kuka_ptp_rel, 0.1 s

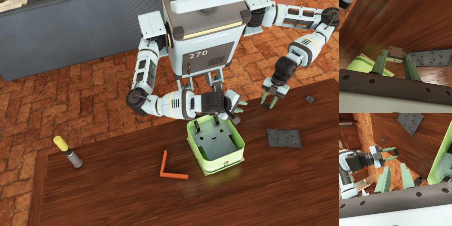R joints 96 27 -68 95 111 -69 -143, 467 25 1028, -23 73 -64, 30 -57 -76, 24. L joints 101 68 -99 134 71 -58 19, 369 213 868, 14 -33 -94, 77 63 -11, 36. Torso joints 437. Base. Camera 1095 -323 1862, -64 5 -77, 23 97 -13

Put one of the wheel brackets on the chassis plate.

R: PTP_REL {A1 0.18, A2 0.03, A3 0.08, A4 0.09, A5 0.04, A6 -0.06, A7 0.11}
L: PTP_REL {A1 1.33, A2 0.98, A3 -1.61, A4 0.29, A5 0.04, A6 7.52, A7 -2.82}
L: GRIP(0.0)
SET_torso({t1 -1.0})
